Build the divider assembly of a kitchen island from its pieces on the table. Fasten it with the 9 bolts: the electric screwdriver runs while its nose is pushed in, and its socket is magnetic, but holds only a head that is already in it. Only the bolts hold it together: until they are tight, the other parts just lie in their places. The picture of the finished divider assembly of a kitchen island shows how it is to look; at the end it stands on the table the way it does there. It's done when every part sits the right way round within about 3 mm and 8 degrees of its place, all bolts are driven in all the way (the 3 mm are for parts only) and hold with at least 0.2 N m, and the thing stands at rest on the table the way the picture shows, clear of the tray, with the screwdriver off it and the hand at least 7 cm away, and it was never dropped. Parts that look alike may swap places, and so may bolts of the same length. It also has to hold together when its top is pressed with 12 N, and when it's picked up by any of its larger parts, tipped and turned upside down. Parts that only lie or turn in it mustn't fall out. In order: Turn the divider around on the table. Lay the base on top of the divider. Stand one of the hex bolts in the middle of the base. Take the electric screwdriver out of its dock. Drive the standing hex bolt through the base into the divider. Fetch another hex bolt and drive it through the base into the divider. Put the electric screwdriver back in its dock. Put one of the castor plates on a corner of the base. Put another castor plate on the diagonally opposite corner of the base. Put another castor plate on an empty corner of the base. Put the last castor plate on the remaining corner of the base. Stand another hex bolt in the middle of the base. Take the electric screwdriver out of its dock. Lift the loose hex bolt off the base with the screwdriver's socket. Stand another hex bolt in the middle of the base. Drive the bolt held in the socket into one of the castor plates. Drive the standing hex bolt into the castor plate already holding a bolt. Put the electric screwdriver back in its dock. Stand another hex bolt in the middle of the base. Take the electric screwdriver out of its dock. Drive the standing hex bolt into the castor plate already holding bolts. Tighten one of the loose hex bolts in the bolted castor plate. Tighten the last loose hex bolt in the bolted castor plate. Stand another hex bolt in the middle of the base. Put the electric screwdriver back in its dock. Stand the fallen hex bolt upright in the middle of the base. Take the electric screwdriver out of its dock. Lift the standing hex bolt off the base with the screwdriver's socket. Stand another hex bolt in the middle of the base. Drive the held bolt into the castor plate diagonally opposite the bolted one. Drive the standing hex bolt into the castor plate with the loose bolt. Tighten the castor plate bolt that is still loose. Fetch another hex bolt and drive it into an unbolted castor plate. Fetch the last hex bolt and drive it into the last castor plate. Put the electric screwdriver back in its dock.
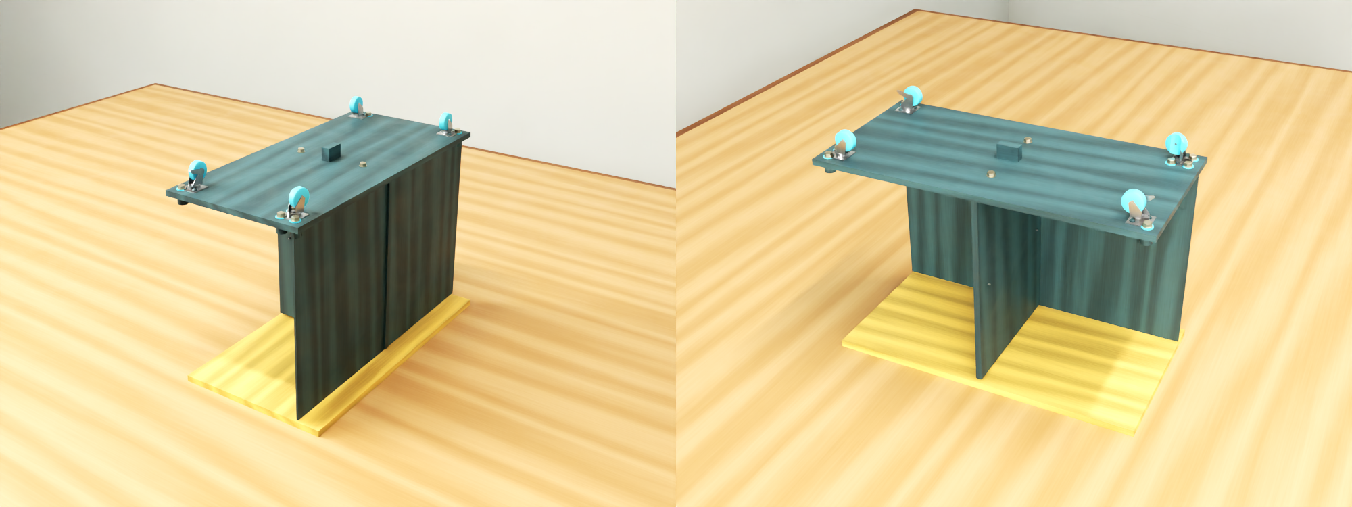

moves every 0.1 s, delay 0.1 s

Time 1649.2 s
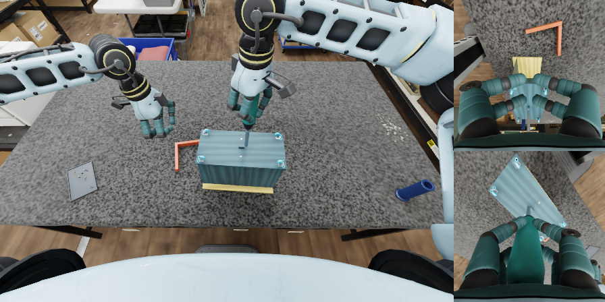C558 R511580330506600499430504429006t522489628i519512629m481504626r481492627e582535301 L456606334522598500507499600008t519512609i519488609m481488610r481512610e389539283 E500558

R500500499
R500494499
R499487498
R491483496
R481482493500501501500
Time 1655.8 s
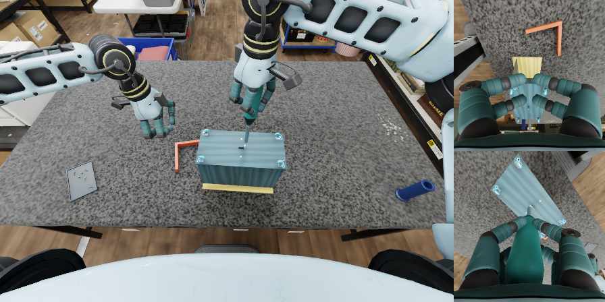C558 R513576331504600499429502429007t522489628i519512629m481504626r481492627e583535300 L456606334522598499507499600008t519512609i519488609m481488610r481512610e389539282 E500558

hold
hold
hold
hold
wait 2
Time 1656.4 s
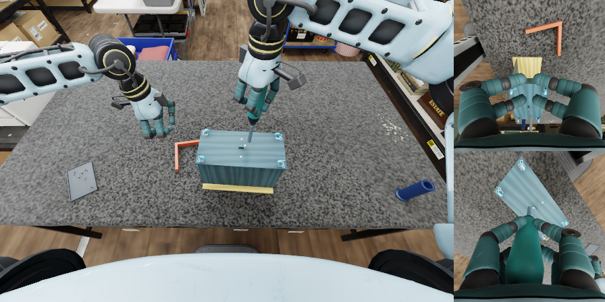C558 R515577332505600499429503429007t522489628i519512629m481504626r481492627e584535300 L456606334522598499507499600008t519512609i519488609m481488610r481512610e389539282 E500558

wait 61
R499498497
R495500494
R492502491
R493505492
R496506494
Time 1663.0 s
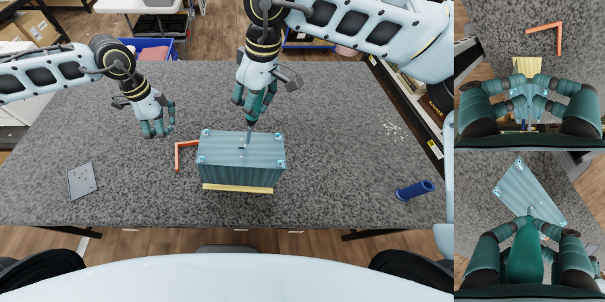C558 R513577330505600499429503429007t522489628i519512629m481504626r481492627e584535300 L456606334522598499507499600008t519512609i519488609m481488610r481512610e389539282 E500558

hold
hold
hold
hold
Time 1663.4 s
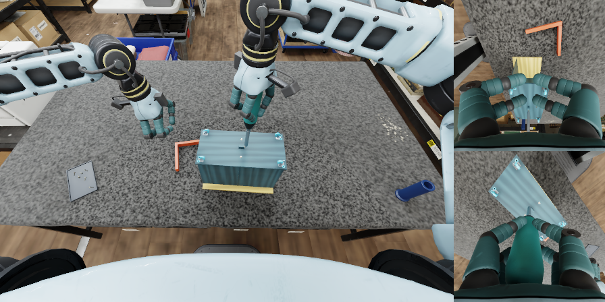C558 R512579329505600499429503429007t522489628i519512629m481504626r481492627e583536300 L456606334522598499507499600008t519512609i519488609m481488610r481512610e389539282 E500558

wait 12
R501499499
R501500499
hold
R501500499
hold
hold
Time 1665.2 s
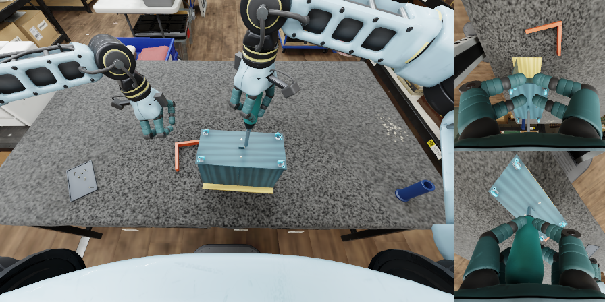C558 R512579330505600499429503429007t522489628i519512629m481504626r481492627e583536300 L456606334522598499507499600008t519512609i519488609m481488610r481512610e389539282 E500558

hold
hold
hold
hold
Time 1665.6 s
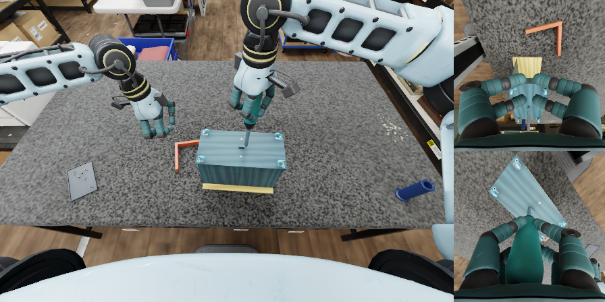C558 R512579330505600499429503429007t522489628i519512629m481504626r481492627e583536301 L456606334522598499507499600008t519512609i519488609m481488610r481512610e389539282 E500558

hold
hold
hold
hold
hold
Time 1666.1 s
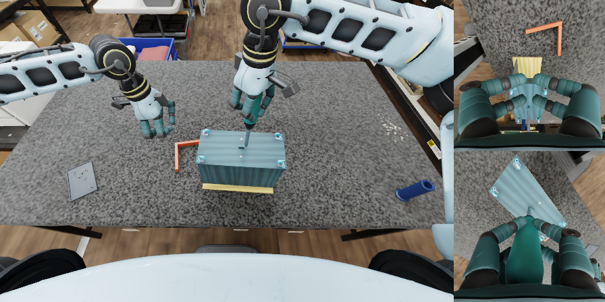C558 R512579330505600499429503429007t522489628i519512629m481504626r481492627e583536301 L456606334522598499507499600008t519512609i519488609m481488610r481512610e389539282 E500558

R501499499
R501498499
R500497499
R500496499
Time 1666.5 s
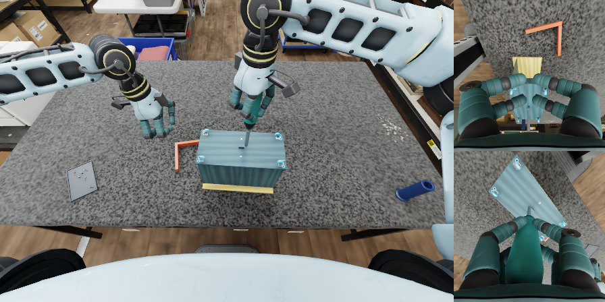C558 R512579330505600499429503429007t522489628i519512629m481504626r481492627e583536301 L456606334522598499507499600008t519512609i519488609m481488610r481512610e389539282 E500558

hold
R500497499
R499498499
hold
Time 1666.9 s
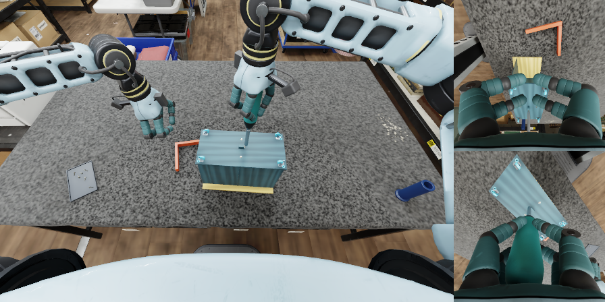C558 R512579330505600499429503429007t522489628i519512629m481504626r481492627e583536300 L456606334522598499507499600008t519512609i519488609m481488610r481512610e389539282 E500558

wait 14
R501499499
hold
R501500499
hold
hold
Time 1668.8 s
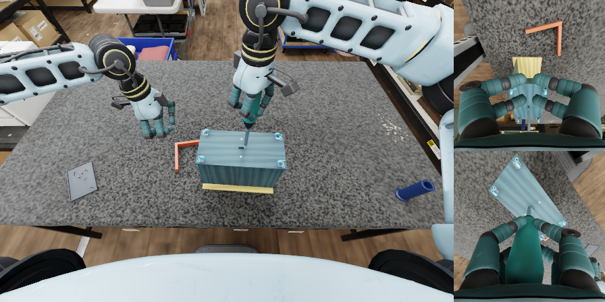C558 R512579330505600499429503429007t522489628i519512629m481504626r481492627e583536301 L456606334522598499507499600008t519512609i519488609m481488610r481512610e389539282 E500558

hold
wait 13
R500500498
hold
hold
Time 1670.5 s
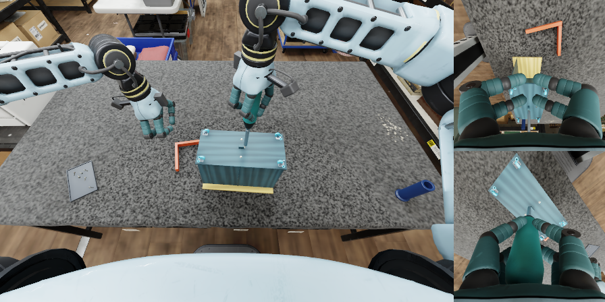C558 R512579330505600499429503429007t522489628i519512629m481504626r481492627e583536301 L456606334522598499507499600008t519512609i519488609m481488610r481512610e389539282 E500558

hold
hold
hold
hold
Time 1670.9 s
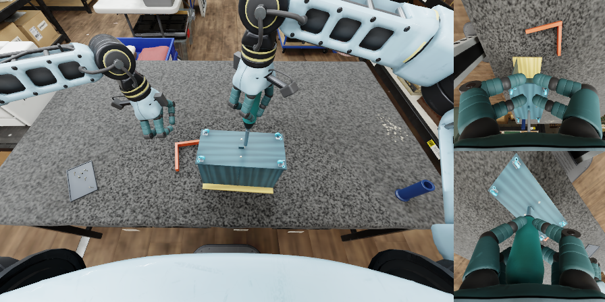C558 R512579330505600499429503429007t522489628i519512629m481504626r481492627e583536301 L456606334522598499507499600008t519512609i519488609m481488610r481512610e389539282 E500558

hold
hold
hold
hold
hold
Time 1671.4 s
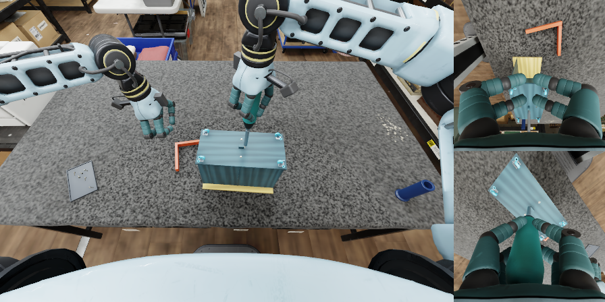C558 R512579330505600499429503429007t522489628i519512629m481504626r481492627e583536301 L456606334522598499507499600008t519512609i519488609m481488610r481512610e389539282 E500558

hold
hold
hold
R501499499
R501498499
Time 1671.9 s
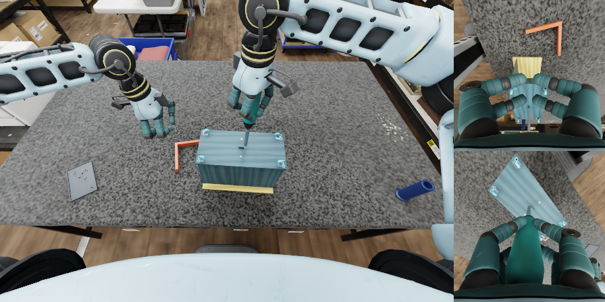C558 R512579330505600499429503429007t522489628i519512629m481504626r481492627e583536301 L456606334522598499507499600008t519512609i519488609m481488610r481512610e389539282 E500558

R501497499
hold
hold
hold
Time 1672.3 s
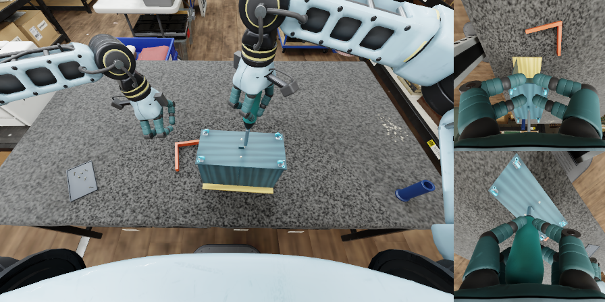C558 R512579330505600499429503429007t522489628i519512629m481504626r481492627e583536301 L456606334522598499507499600008t519512609i519488609m481488610r481512610e389539282 E500558

R500498498
hold
hold
R501498498
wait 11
R500499499
hold
R500500499
hold
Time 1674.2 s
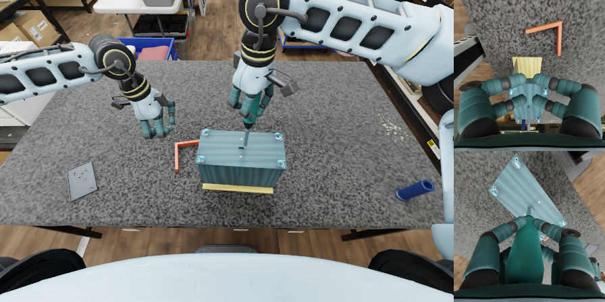C558 R512579330505600499429503429007t522489628i519512629m481504626r481492627e583536301 L456606334522598499507499600008t519512609i519488609m481488610r481512610e389539282 E500558

hold
R501499498
hold
hold
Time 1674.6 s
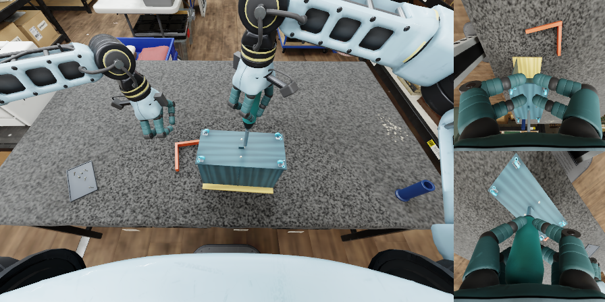C558 R512579330505600499429503429007t522489628i519512629m481504626r481492627e583536301 L456606334522598499507499600008t519512609i519488609m481488610r481512610e389539282 E500558

hold
hold
hold
hold
hold
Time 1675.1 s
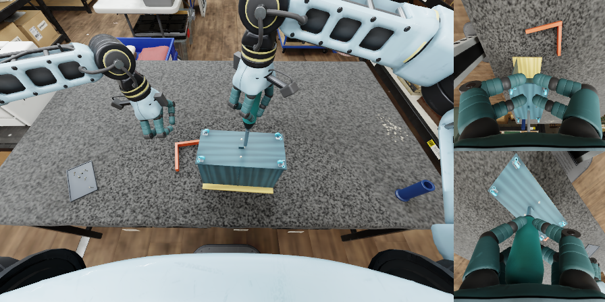C558 R512579330505600499429503429007t522489628i519512629m481504626r481492627e583536301 L456606334522598499507499600008t519512609i519488609m481488610r481512610e389539282 E500558

hold
hold
hold
hold
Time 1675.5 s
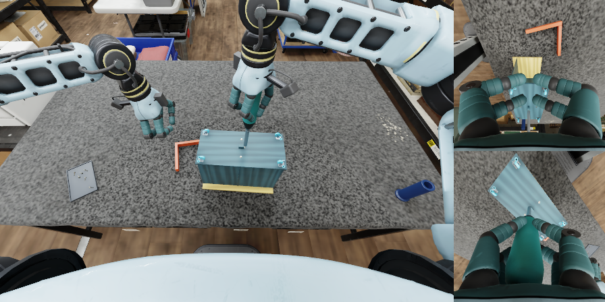C558 R512579330505600499429503429007t522489628i519512629m481504626r481492627e583536301 L456606334522598499507499600008t519512609i519488609m481488610r481512610e389539282 E500558

hold
hold
R501498499
R501497499
hold
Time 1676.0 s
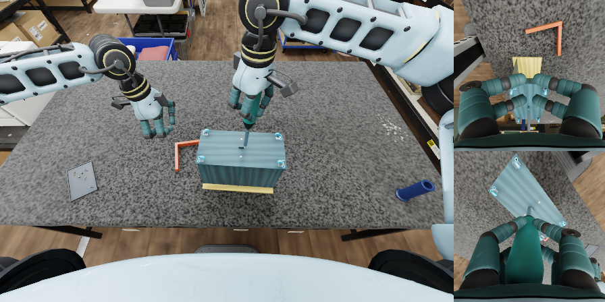C558 R512579330505600499429503429007t522489628i519512629m481504626r481492627e583536301 L456606334522598499507499600008t519512609i519488609m481488610r481512610e389539282 E500558

R500497498
hold
R501498498
hold
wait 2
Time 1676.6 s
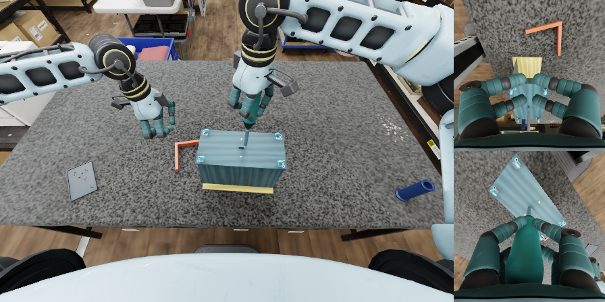C558 R512579330505600499429503429007t522489628i519512629m481504626r481492627e583536301 L456606334522598499507499600008t519512609i519488609m481488610r481512610e389539282 E500558

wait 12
R501499499
R501500499
hold
R501500499
hold
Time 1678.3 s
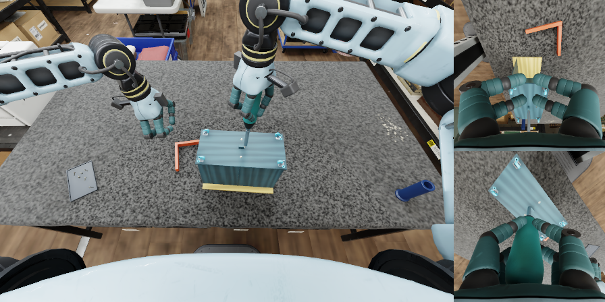C558 R512579330505600499429502429007t522489628i519512629m481504626r481492627e583536301 L456606334522598499507499600008t519512609i519488609m481488610r481512610e389539282 E500558

hold
hold
hold
hold
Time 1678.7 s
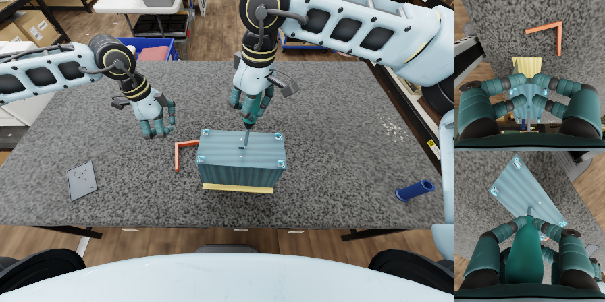C558 R512579330505600499429503429007t522489628i519512629m481504626r481492627e583536301 L456606334522598499507499600008t519512609i519488609m481488610r481512610e389539282 E500558

hold
hold
hold
hold
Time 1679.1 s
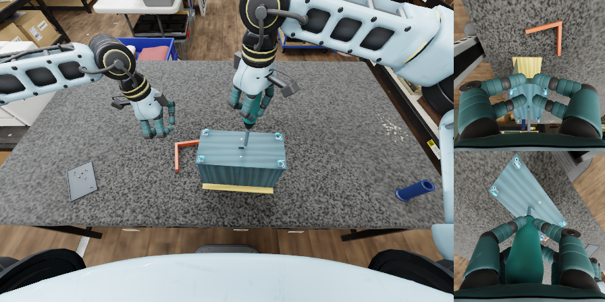C558 R512579330505600499429503429007t522489628i519512629m481504626r481492627e583536301 L456606334522598499507499600008t519512609i519488609m481488610r481512610e389539282 E500558

hold
hold
hold
hold
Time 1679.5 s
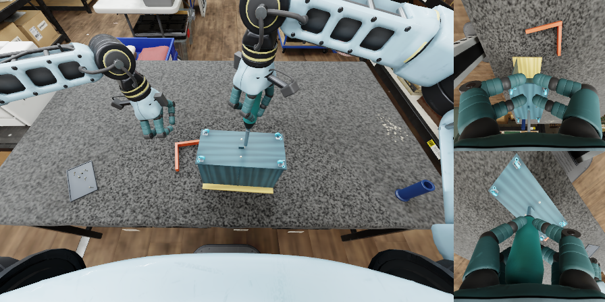C558 R512579330505600499429503429007t522489628i519512629m481504626r481492627e583536301 L456606334522598499507499600008t519512609i519488609m481488610r481512610e389539282 E500558

hold
hold
hold
R500498498
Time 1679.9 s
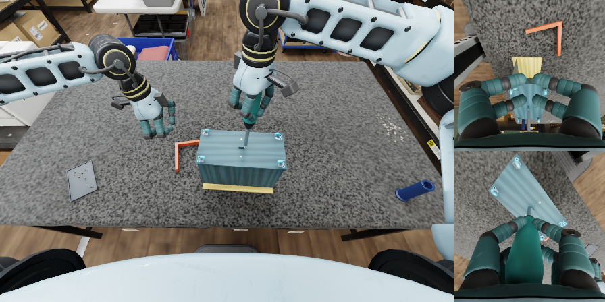C558 R512579330505600499429503429007t522489628i519512629m481504626r481492627e583536301 L456606334522598499507499600008t519512609i519488609m481488610r481512610e389539282 E500558

hold
hold
hold
hold
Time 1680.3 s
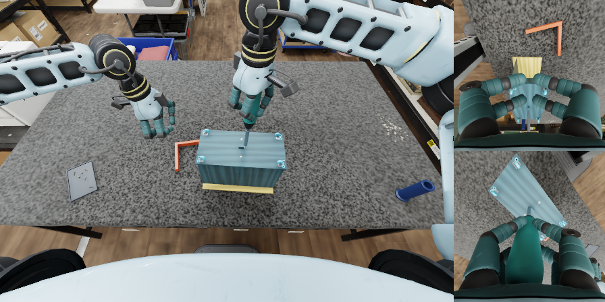C558 R512579330505600499429503429007t522489628i519512629m481504626r481492627e583536301 L456606334522598499507499600008t519512609i519488609m481488610r481512610e389539282 E500558

hold
hold
R501498499
hold
hold
hold
hold
hold
hold
hold
hold
hold
hold
hold
R500498498
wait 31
R501498498
hold
hold
R501499498
hold
hold
hold
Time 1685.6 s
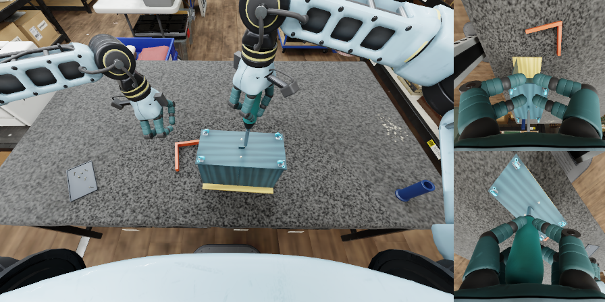C558 R512579330505600499429503429007t522489628i519512629m481504626r481492627e583536301 L456606334522598499507499600008t519512609i519488609m481488610r481512610e389539282 E500558

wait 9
R501499499
R501500499
hold
hold
hold
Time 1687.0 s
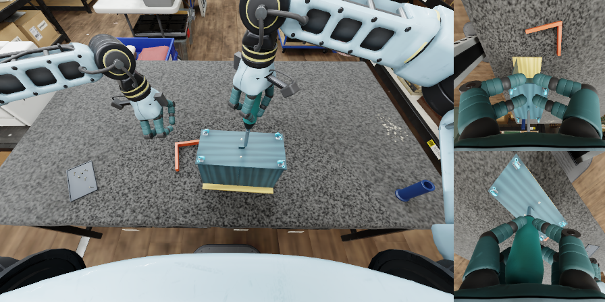C558 R512579330505600499429503429007t522489628i519512629m481504626r481492627e583536301 L456606334522598499507499600008t519512609i519488609m481488610r481512610e389539282 E500558

hold
hold
hold
hold
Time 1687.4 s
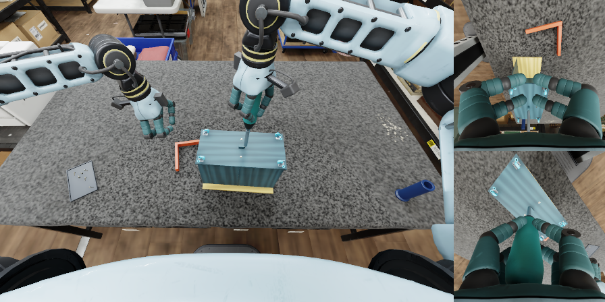C558 R512579330505600499429503429007t522489628i519512629m481504626r481492627e583536301 L456606334522598499507499600008t519512609i519488609m481488610r481512610e389539282 E500558

hold
hold
hold
hold
hold
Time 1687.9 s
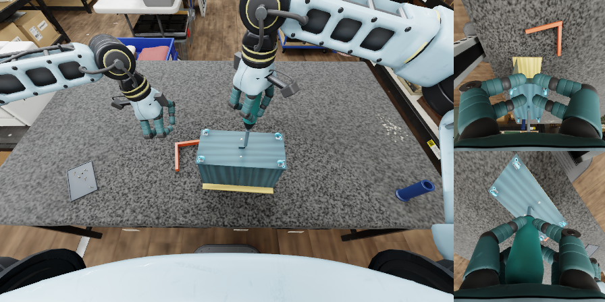C558 R512579330505600499429503429007t522489628i519512629m481504626r481492627e583536301 L456606334522598499507499600008t519512609i519488609m481488610r481512610e389539282 E500558

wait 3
R500498499
hold
R500497499
hold
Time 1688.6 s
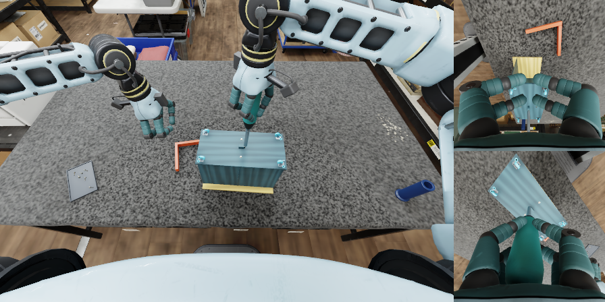C558 R512579330505600499429503429007t522489628i519512629m481504626r481492627e583536301 L456606334522598499507499600008t519512609i519488609m481488610r481512610e389539282 E500558

hold
R501498499
hold
hold
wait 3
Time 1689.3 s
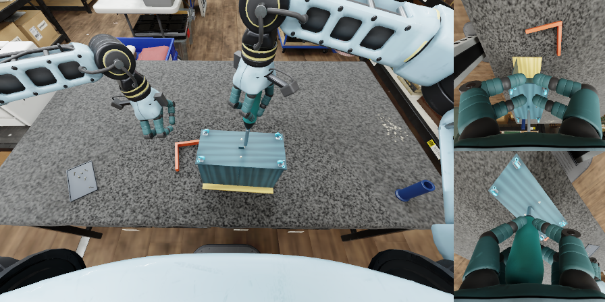C558 R512579330505600499429503429007t522489628i519512629m481504626r481492627e583536301 L456606334522598499507499600008t519512609i519488609m481488610r481512610e389539282 E500558

hold
hold
hold
hold
hold
hold
hold
hold
hold
hold
hold
hold
hold
hold
hold
hold
hold
hold
hold
hold
hold
hold
hold
hold
hold
R500498498
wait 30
R501499498
R501500499
hold
R501500499
hold
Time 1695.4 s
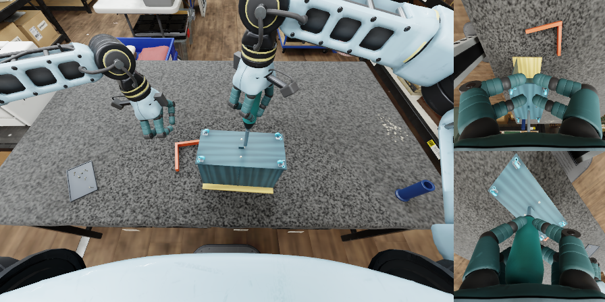C558 R512579330505600499429503429007t522489628i519512629m481504626r481492627e583536301 L456606334522598499507499600008t519512609i519488609m481488610r481512610e389539282 E500558

hold
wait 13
R501498499
R501497499
hold
